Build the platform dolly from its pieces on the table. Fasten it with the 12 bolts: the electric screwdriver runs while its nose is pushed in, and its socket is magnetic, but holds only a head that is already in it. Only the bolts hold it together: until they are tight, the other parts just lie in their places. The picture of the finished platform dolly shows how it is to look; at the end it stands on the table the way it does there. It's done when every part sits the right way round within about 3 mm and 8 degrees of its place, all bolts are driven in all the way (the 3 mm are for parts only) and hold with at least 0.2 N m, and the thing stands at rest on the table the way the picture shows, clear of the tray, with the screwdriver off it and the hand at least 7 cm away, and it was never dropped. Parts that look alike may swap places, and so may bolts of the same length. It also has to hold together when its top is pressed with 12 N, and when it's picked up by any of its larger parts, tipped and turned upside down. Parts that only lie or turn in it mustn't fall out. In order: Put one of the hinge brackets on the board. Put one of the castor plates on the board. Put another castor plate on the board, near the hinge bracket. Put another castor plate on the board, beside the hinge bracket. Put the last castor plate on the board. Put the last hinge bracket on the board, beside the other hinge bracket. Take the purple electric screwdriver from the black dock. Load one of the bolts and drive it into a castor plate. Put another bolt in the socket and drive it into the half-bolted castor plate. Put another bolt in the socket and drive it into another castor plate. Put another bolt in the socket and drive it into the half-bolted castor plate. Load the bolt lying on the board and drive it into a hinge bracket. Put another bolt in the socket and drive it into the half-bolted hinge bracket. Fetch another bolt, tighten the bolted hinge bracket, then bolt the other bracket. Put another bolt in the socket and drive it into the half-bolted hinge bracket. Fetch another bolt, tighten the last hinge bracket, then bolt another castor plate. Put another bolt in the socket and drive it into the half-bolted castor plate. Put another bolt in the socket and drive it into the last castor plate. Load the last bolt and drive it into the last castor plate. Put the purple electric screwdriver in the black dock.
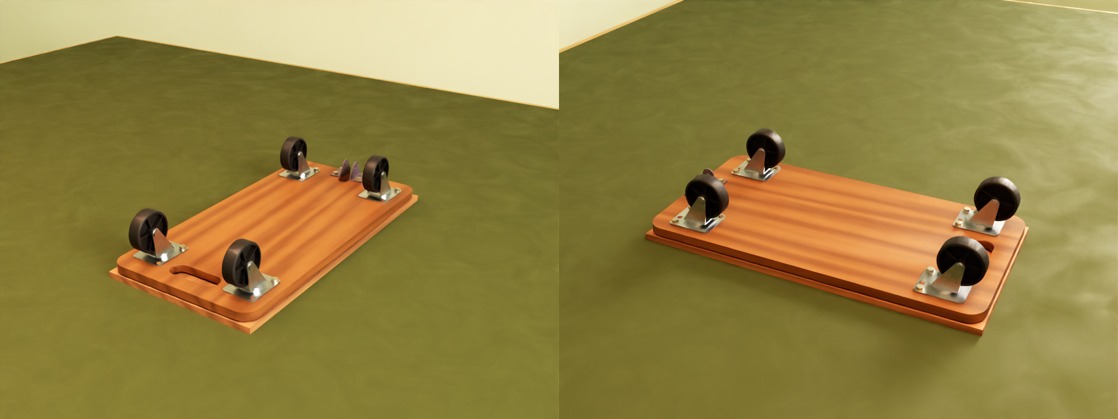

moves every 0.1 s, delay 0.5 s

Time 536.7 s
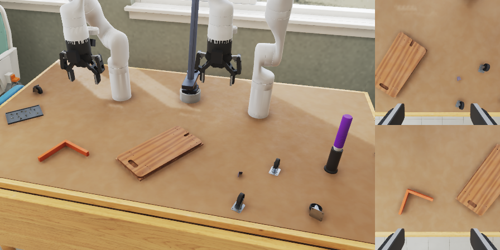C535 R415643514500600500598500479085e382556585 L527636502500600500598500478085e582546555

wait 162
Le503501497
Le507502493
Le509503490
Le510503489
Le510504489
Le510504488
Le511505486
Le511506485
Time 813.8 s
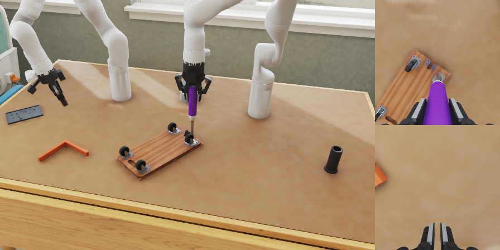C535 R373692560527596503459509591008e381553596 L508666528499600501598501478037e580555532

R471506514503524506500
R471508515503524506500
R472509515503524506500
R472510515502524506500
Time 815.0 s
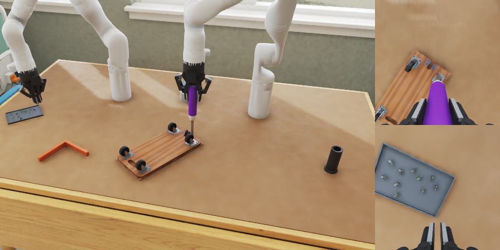C535 R337701579504600500561497579008e376557592 L508666528499600501598501478037e580555532

R500506500
hold
hold
hold
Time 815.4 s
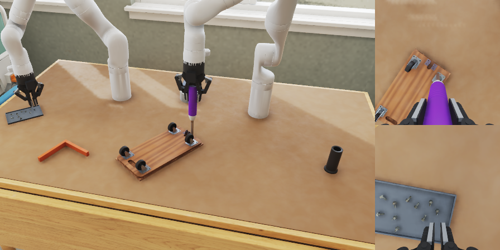C535 R330708583501600501576499565008e369561590 L508666528499600501598501478037e580555532

hold
hold
hold
hold
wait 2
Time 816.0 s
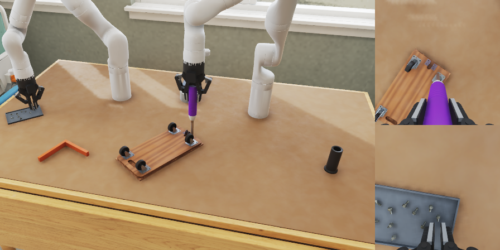C535 R329712583500600501577500564008e367563589 L508666528499600501598501478037e580555532

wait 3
R501501500 L500500500
R501503501500498500500 L500502500
R501506501500497500500 L500503500
R500508501 L500502500
R500507500500499500500 L500501500
R500505500 L500501499
R500503499
L501499500
L501499501
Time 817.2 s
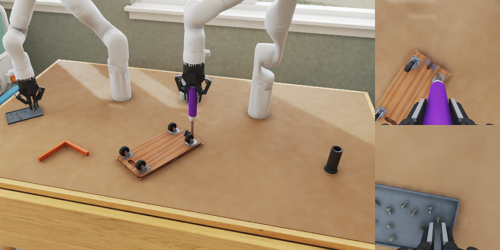C535 R329713583499600501575500566008e366563589 L508667528499600501598501479037e579555531

L500499502
hold
L498499500
hold
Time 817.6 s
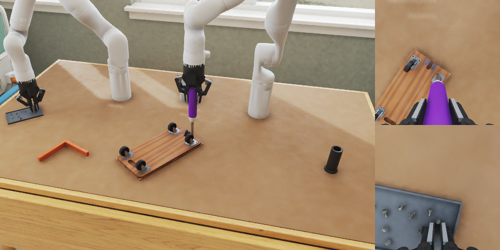C535 R329715583499600501575500567008e364565589 L508668527499600501598501478037e579555531

L500500499
L501501500
L501501500
hold
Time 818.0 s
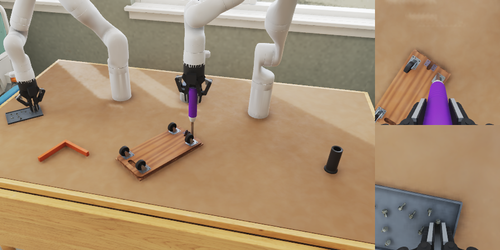C535 R329715583499600501575500567008e364565589 L508668528499600501598501478037e579555531

L500502500
hold
hold
hold
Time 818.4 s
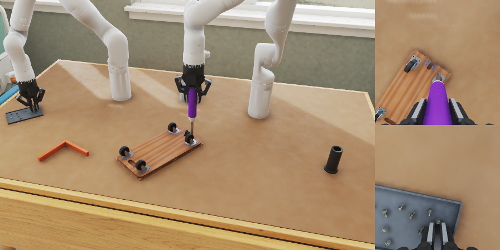C535 R329715583499600501575500567008e364565589 L508668528499600501598501478037e579555531

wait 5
R500501500500500500492
L501499500
L501496500
L501496500
L500497500
L500500500
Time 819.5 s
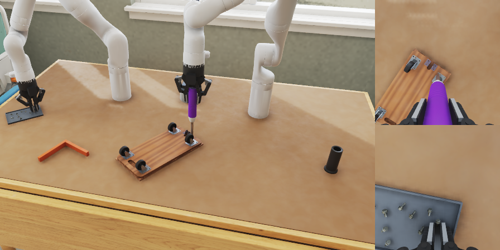C535 R329715583499600501575500567008e364565589 L508668528499600501598501478037e579555531

L500501500
L500501500
hold
L501500500
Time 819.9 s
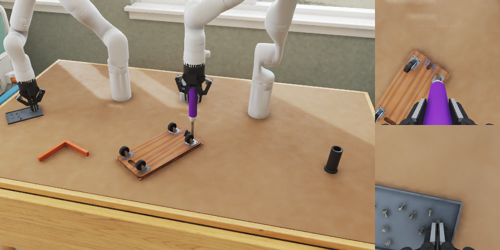C535 R329715583499600501575500567002e364565589 L508668528499600501598501478037e579555531

hold
L500499501
L499499501500500499500
L498499500
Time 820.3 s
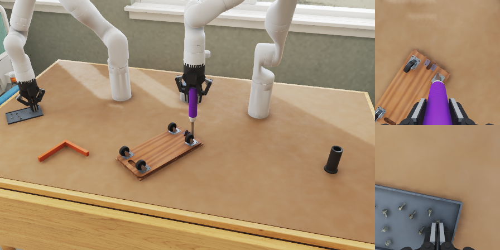C535 R329715583499600501575500567002e364565589 L508668528499600501598501478037e579555531

L499500499
L500500499
L501500500
L501500500
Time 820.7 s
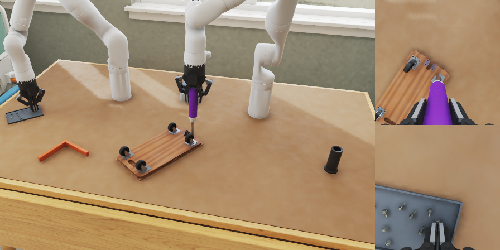C535 R329715583499600501575500567002e364565589 L508668528499600501598501479037e580555531

L501501500
hold
hold
hold
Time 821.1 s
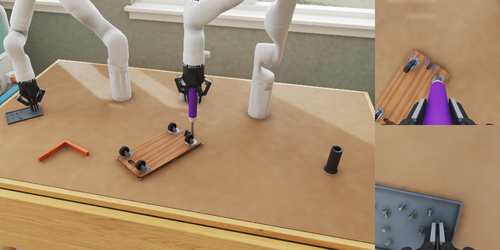C535 R329715583499600501575500567002e364565589 L508669528500600501598500478037e579555531

hold
hold
hold
hold
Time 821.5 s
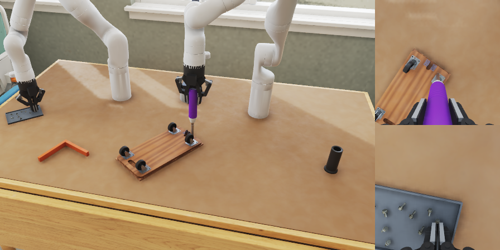C535 R329715583499600501575500567002e364565589 L508669528499600501598501478037e579556531

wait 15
R501499500
R501496500
R501489499500499500500
R501480498500498499500
R506476496500494498500
R513478494500489498500
R520485490500483496500
R525492487500478495500
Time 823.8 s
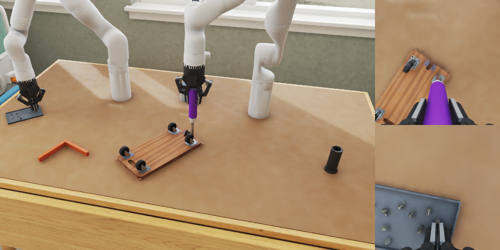C535 R330714583499600501575500567002e365564589 L508669528499600501598501478037e579555531

R528497486500476495500
R530499486499476494500
R530498485498476494500
R530497485498475494500
